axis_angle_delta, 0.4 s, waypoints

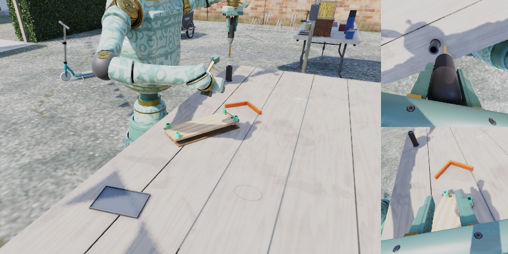R 467 -214 199, 3 88 -47, 100 -3 1, 34. L 315 394 316, 0 0 -100, -58 -82 1, 36. Base. Camera 808 -1164 577, -38 79 -48, 90 43 0

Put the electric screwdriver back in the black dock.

right position: 0.0 0.0 -2.2; rotation: -0.73 0.66 -0.16 0.5
left position: -1.5 4.3 -2.0; rotation: 0.22 -0.93 -0.30 0.4; gripper: 2.6
base: 0.0 0.1 0.0
